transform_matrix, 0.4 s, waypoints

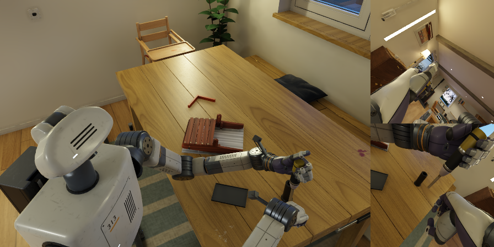R 578 225 153, 0 0 -100, 51 86 0, 7, tips 18 31 107, 18 62 107, 6 44 74, -10 40 66, -22 39 59. L 600 286 331, 23 -94 24, -89 -30 -34, 0, tips 69 -93 80, 22 -48 85, 5 -40 79, -11 -41 78, -29 -44 74. Base. Camera 454 -347 1037, -26 73 -63, 96 28 -7
right matrix: -0.861 0.509 0.001 0.578 0.509 0.861 0.001 0.225 0.000 0.002 -1.000 0.153; gripper: 0.007; thumb: 0.018 0.031 0.107; index: 0.018 0.062 0.107; middle: 0.006 0.044 0.074; ring: -0.010 0.040 0.066; little: -0.022 0.039 0.059
left matrix: -0.395 -0.889 0.229 0.600 0.134 -0.303 -0.944 0.286 0.909 -0.342 0.239 0.331; gripper: 0.000; thumb: 0.069 -0.093 0.080; index: 0.022 -0.048 0.085; middle: 0.005 -0.040 0.079; ring: -0.011 -0.041 0.078; little: -0.029 -0.044 0.074
base: 0.000 0.000 0.000

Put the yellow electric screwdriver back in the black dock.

right matrix: -0.866 0.500 -0.001 0.578 0.500 0.866 0.008 0.234 0.005 0.006 -1.000 0.153; little: -0.021 0.039 0.059
left matrix: -0.411 -0.826 0.386 0.616 0.060 -0.447 -0.892 0.376 0.910 -0.344 0.234 0.323; thumb: 0.065 -0.095 0.080; index: 0.022 -0.046 0.082; middle: 0.005 -0.041 0.073; ring: -0.011 -0.041 0.074; little: -0.029 -0.044 0.072
